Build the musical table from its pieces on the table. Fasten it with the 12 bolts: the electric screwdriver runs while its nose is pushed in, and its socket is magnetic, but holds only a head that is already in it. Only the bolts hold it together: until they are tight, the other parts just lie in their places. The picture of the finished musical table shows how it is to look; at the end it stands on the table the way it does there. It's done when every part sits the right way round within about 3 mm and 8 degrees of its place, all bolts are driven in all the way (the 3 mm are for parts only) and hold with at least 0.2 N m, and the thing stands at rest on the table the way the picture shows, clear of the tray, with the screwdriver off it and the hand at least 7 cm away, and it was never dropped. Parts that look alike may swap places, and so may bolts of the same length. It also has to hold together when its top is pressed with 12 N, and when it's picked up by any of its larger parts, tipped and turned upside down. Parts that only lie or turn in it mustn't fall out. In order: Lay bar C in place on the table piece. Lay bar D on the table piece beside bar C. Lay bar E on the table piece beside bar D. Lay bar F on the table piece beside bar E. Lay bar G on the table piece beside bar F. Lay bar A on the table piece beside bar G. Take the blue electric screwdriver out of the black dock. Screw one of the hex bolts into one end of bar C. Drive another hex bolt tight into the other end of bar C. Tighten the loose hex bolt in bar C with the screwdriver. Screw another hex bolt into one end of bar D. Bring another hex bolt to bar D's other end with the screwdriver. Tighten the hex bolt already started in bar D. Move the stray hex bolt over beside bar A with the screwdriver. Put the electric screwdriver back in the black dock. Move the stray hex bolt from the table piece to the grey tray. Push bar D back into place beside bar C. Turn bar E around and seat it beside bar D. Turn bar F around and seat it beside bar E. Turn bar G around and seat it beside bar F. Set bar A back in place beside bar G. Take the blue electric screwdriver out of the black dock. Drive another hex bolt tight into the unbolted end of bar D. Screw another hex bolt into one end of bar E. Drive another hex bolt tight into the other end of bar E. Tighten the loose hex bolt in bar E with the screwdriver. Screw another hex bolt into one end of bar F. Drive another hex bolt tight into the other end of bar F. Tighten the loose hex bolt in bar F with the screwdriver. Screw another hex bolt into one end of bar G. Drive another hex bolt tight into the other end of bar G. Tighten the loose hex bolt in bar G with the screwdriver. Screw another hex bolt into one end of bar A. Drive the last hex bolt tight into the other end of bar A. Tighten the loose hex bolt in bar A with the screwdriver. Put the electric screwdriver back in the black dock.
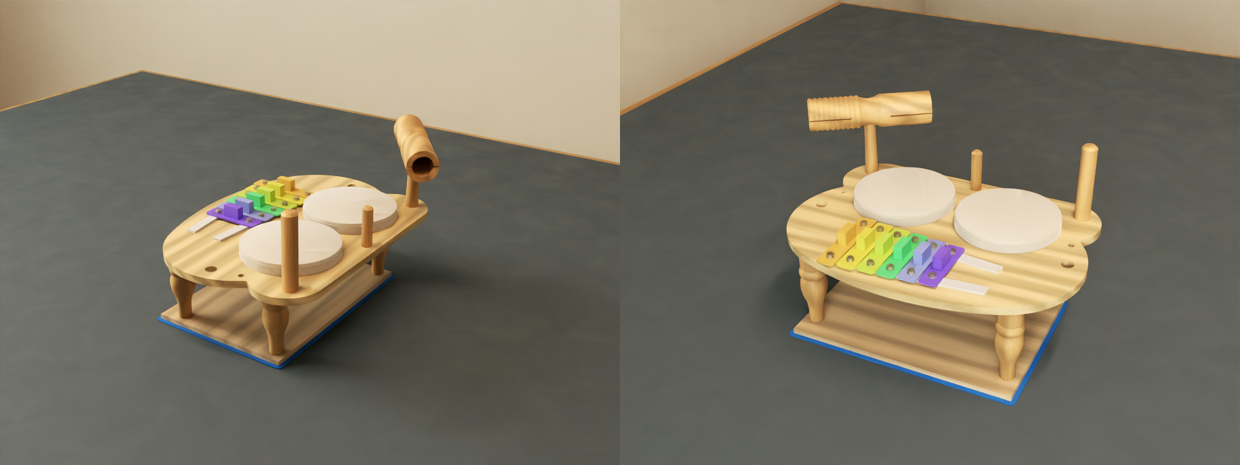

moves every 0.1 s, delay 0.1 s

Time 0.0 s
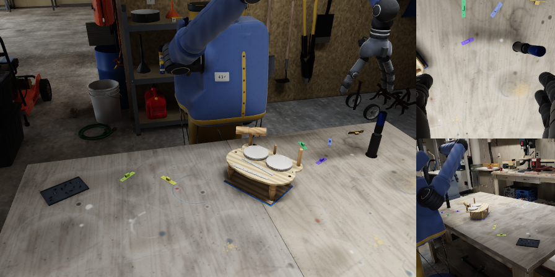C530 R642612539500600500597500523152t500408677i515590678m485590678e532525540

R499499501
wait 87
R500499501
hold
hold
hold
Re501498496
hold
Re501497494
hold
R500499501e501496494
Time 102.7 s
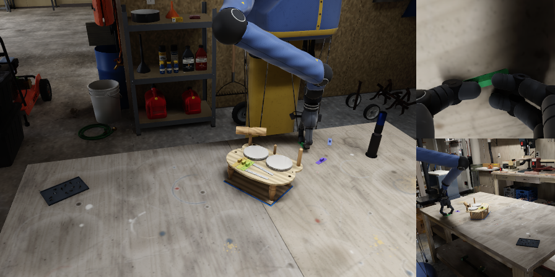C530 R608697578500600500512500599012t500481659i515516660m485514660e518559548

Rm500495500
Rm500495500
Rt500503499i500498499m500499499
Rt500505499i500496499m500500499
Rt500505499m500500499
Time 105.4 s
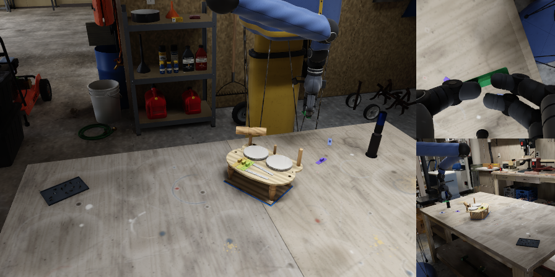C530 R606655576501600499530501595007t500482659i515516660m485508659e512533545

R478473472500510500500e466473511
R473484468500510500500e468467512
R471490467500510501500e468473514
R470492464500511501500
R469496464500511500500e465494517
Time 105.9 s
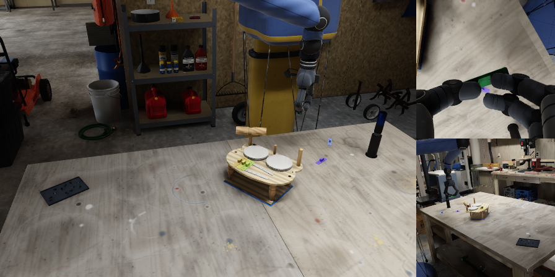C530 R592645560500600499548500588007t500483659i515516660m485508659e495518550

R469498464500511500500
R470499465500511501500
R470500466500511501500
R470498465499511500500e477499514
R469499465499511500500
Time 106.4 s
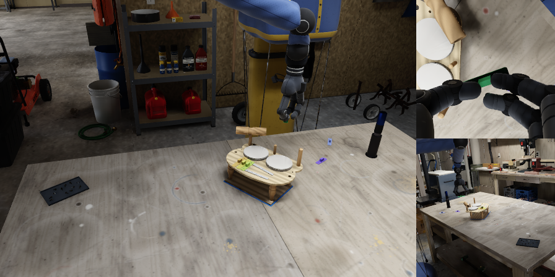C530 R574645540500600501565499576007t500483659i515516660m485508659e479516559

R468499464499511501500
R467499465499510501500
R468497466499510500500e486498511
R469499467499510500500
R470501467499509501500
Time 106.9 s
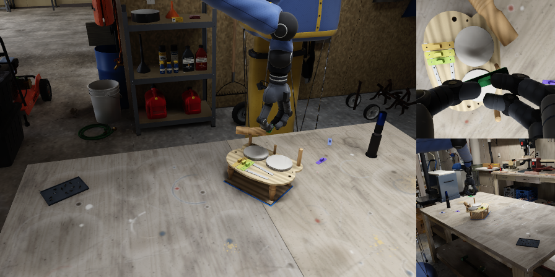C530 R556645520500600501579499561007t500483659i515516660m485508659e470515566

R470506467499508501500
R471514470499508500500
R475524475499508500500
R481532480499507501500
R490534488499505501500
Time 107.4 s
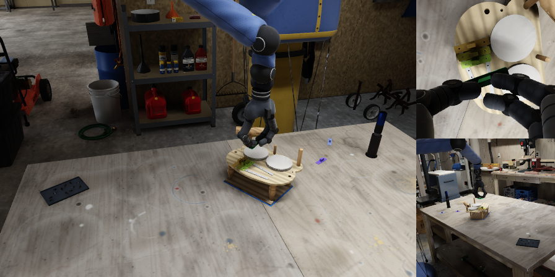C530 R540654503500600501588499548007t500483659i515516660m485508659e467519568

R497530495499503500500
R500524500499502500500
R501517502
R502508502
R502502502499500500500
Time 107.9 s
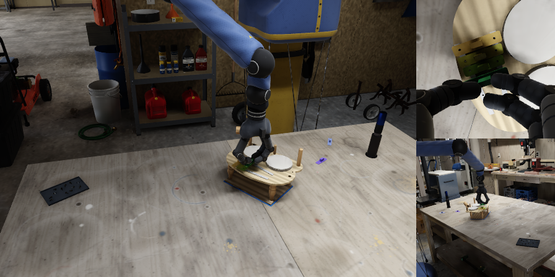C530 R538668500500600501590500544007t500483659i515516660m485508659e470527566

hold
hold
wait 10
R501499501500501500500
R502501500500502500500
R503502500500502500500
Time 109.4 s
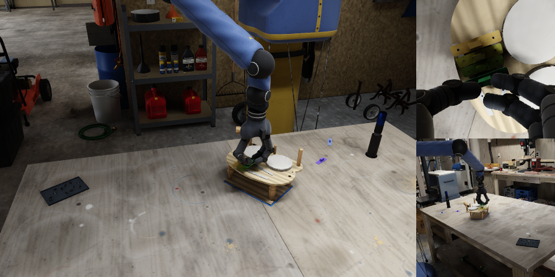C530 R539669500500600500590500543007t500483659i515516660m485508659e470528566

R503503500500502500500
R502503500
R501503500499501500500
R501503500
R501503501500501500500
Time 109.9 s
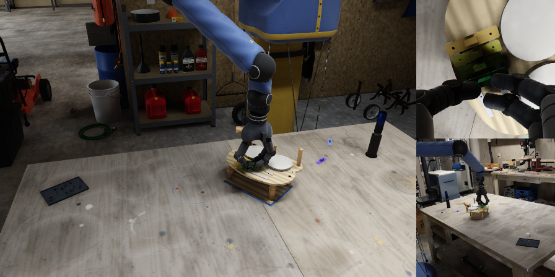C530 R540671500500600500591500541007t500483659i515516660m485508659e471530565

R501503501
hold
R500500501
R500499502
R501499502
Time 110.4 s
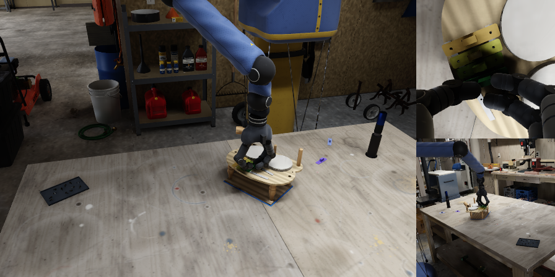C530 R540673499500600500592500540007t500483659i515516660m485508659e472531565

R501499502
hold
hold
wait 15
R500499502500499501500
R500499502500498501500
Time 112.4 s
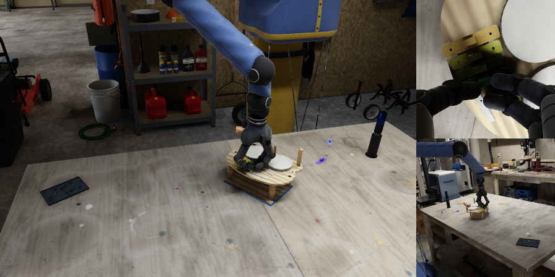C530 R540673500500600500592500540007t500483659i515516660m485508659e472531565

hold
Rt500502499i500497499
Rt500501500i500499500
Rt500499500i500501500m500501500
Rt500498500i500502500m500503500
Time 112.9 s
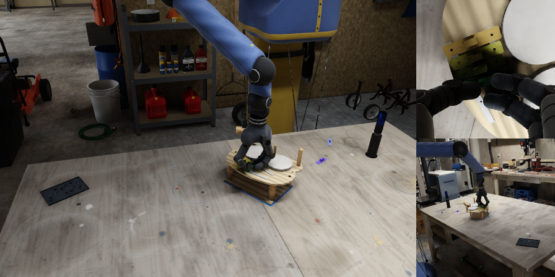C530 R539674500500600500591500541007t500482659i515516661m485508659e472531565

Rt500496500i500504500m500504500
Rt500495500i500505500m500506500
Rt500497500i500503500m500510501
Ri500501499
Rt500500499m500507500
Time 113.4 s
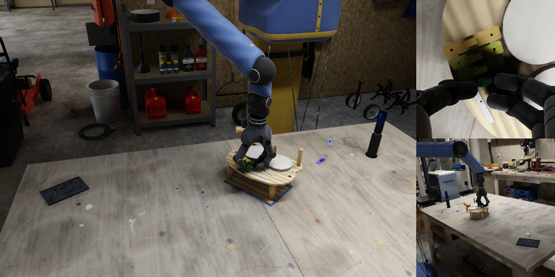C530 R539674500500600500591500541018t500477659i515521661m485514659e472531564

Rm500503500
hold
R501496502
R501494502
R501491501
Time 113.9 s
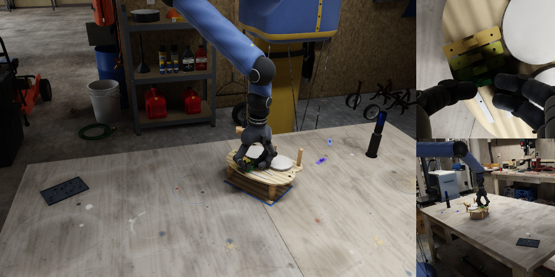C530 R539673500500600500591500541020t500478658i515520660m485520660e472531565

R501488500
R503486498
R504485497
R504490498
R502495499
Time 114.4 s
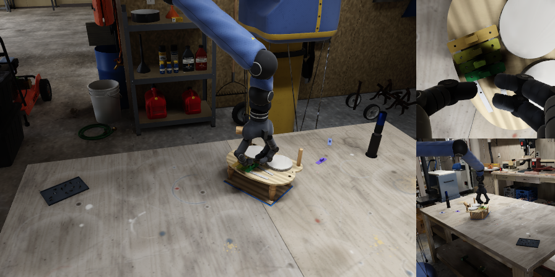C530 R540668499500600500591500541020t500478658i515520660m485520660e472528565

hold
hold
hold
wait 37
R501496502
R501486501
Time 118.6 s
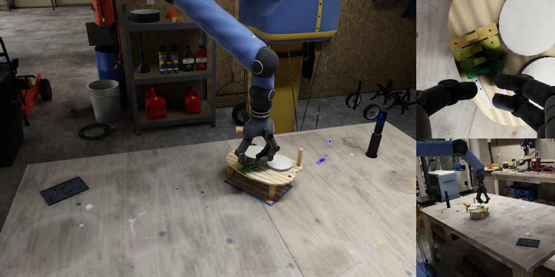C530 R541667498500600500591500541020t500478658i515520660m485520660e472528564

R502476502i500501500m500501500e497489502
R510472511500499500500
R520472520500498500500
R530479526500497500500
R537487529500497500500t500499500e509496493
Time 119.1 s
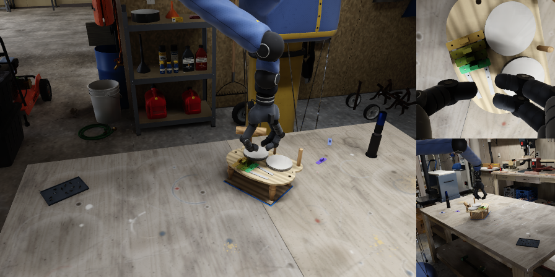C530 R546655504500600499590500543021t500477658i515521660m485521660e470523566

R540494531501496500500
R540497532501496500500
R538499534501496500500
R538500536501496500500e517503489
R538500535501495500500
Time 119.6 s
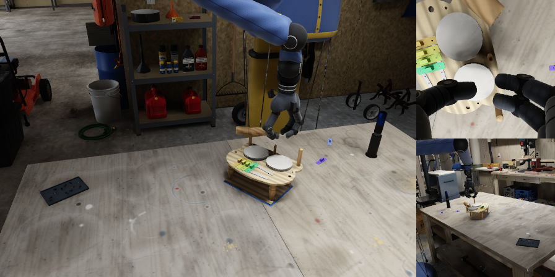C530 R567653521500600500587500550022t500477658i515521660m485521660e476523561

R538499533500495500500
R538501535500495500500e521505487
R538498535500495499500
R540498534501495500500
R541497533501495500500e533504484
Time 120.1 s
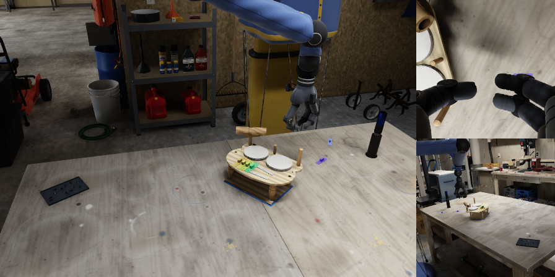C530 R588653540500600499582501558022t500477658i515521660m485521660e489524553

R541497534501495500500
R541495534500495499500
R540497533500495500500e537504487
R539499533500495500500
R540500533500495500500
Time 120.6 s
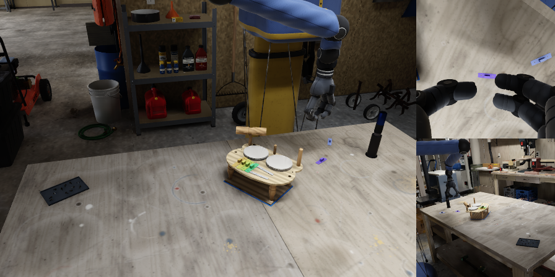C530 R610652557500600499576501565022t500477658i515521660m485521660e510526544

R538501535501495500500e544503489
R538498534500495499500e550486489
R537501533500496500500e551489491
R536508532501496500500
R533518530501496500500
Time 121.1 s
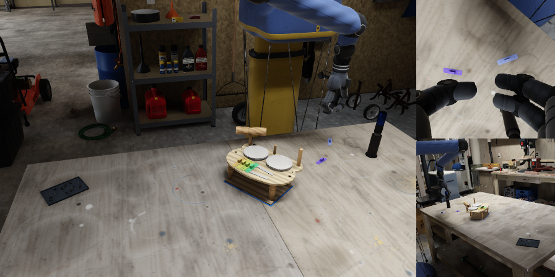C530 R631653575500600499570501572022t500477658i515521660m485521660e539524538

R525533524500496500500e533530500
R518538515500497499500
R510538508500498499500
R505534504500498499500
R503525501e496527504
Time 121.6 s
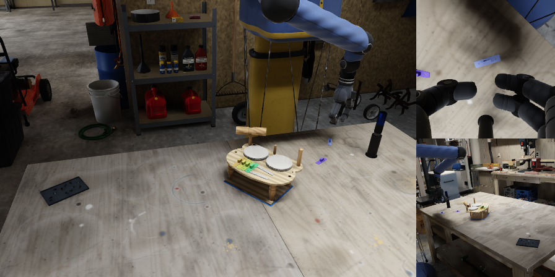C530 R642674584500600500565500576022t500477658i515521660m485521660e556542539

R502517500
R501508501
hold
hold
hold
hold
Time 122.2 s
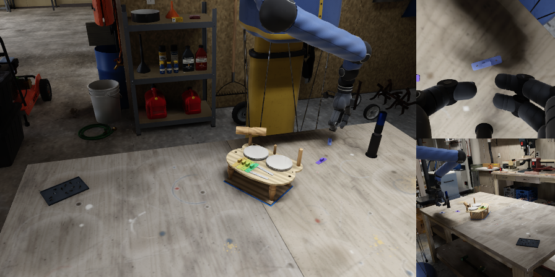C530 R642679584500600500565500576022t500477658i515521660m485521660e556547540

hold
R501499501
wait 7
R501501501
R500507502
R499514503
R498519504
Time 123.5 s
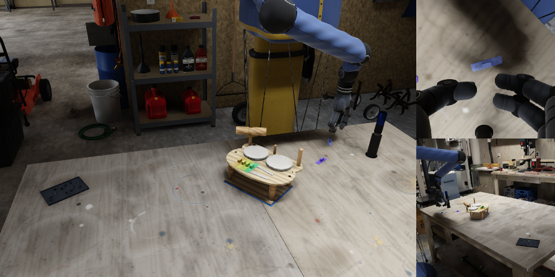C530 R642681584500600500565500576022t500477658i515521660m485521660e556548540

R498521506
R498522505
R499522503
R500516502
R500510502
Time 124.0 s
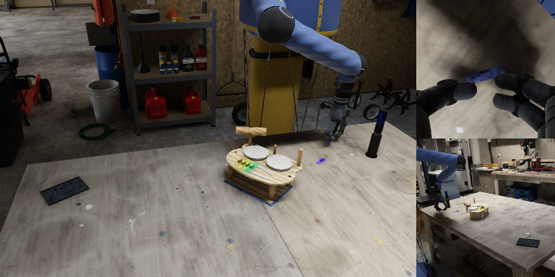C530 R641693586500600500565500576022t500477658i515521660m485521660e555558542

R500506502
R500504501
hold
R501499501
hold
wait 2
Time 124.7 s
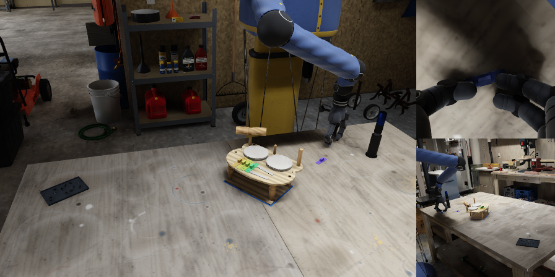C530 R641696586500600500565500576022t500477658i515521660m485521660e555560543

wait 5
R500501501
R499502501t500503500i500498500m500498500
R499502501t500505500i500495500m500495500
hold
Rt500504500i500495500m500495500
Rt500503500i500495500m500495500
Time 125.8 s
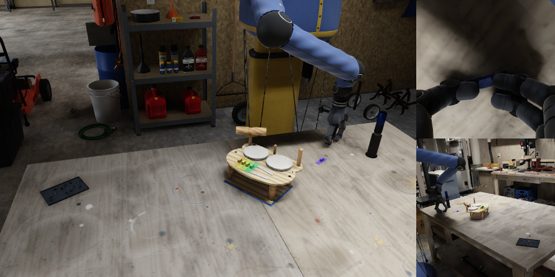C530 R641697586500600500565500576015t500481658i515518660m485518660e555561543

Rt500499500i500500499m500495500
Rt500498500i500501500m500495500
Rm500495500
Rm500495500
Rt500502500i500499500m500500499
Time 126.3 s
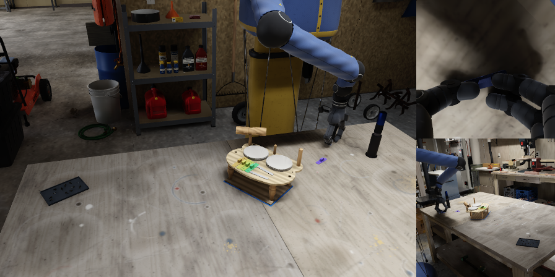C530 R641697586500600500565500576011t500480658i515517660m485511660e555561543

Rt500504499i500497499m500499499
Rt500504499
Ri500497499
Rt500503499i500497499
hold
Ri500496499m500499500
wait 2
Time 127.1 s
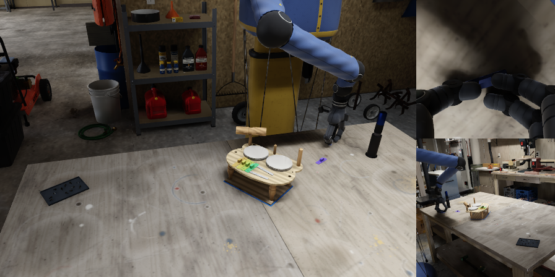C530 R641697586500600500565500576007t500483659i515516661m485508659e555561543

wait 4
R501497501
R501490502e502492497
R501480502
R502469502499501500500
R502462502500502501500
R500456501500502501500i500496498
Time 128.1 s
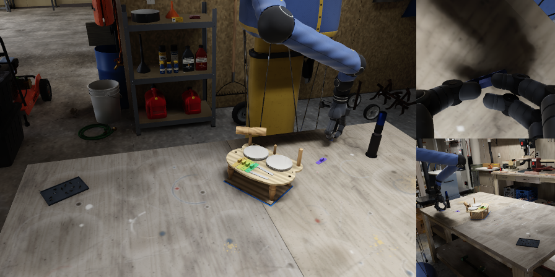C530 R641689586501600499565500576007t500483659i515516661m485508659e555555541

R497452498500502501500e492466494
R492454494500503501500
R487457489500503500500
R479465482501503500500e467471497
R473470475501504501500
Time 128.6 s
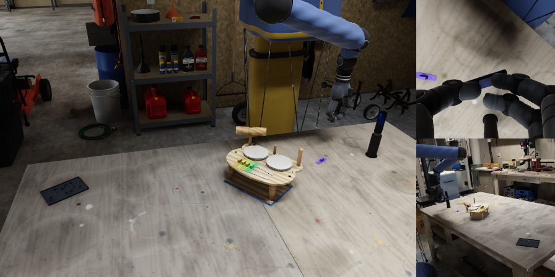C530 R638665583501600499569500572007t500483659i515516661m485508659e549539538

R469481472501504501500
R467490469500504501500
R465497470500504501500e454491508
R464497469500504500500
R465499469500504500500
